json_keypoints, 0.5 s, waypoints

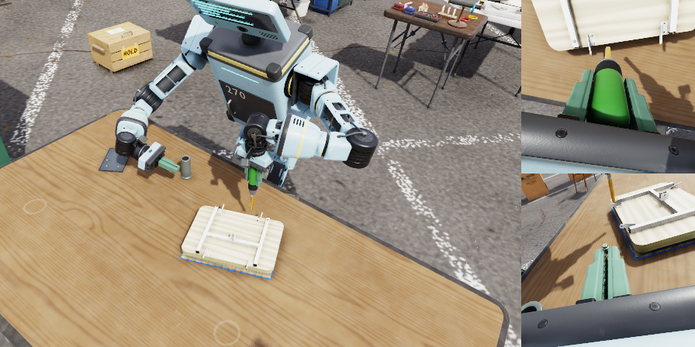R 464 -45 134, -27 94 -22, 96 27 0, 3. L 399 256 209, -1 1 -100, 2 -100 -1, 33. Base. Camera 1232 803 1094, -64 -40 -65, -58 81 7
{"right": {"points": [495.7, -157.1, 160.4, 452.9, -47.7, 133.5, 474.7, -41.5, 133.6]}, "left": {"points": [400.2, 255.0, 328.9, 399.8, 229.2, 208.8, 398.9, 282.0, 209.0]}, "base": [0.0, 0.0, 0.000]}

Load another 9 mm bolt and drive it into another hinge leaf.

{"right": {"points": [495.7, -157.4, 159.0, 451.3, -48.4, 132.2, 476.2, -41.3, 132.2]}, "left": {"points": [445.0, 66.3, 391.2, 444.5, 45.6, 271.1, 443.8, 88.3, 271.4]}, "base": [0.0, 0.1, 0.000]}
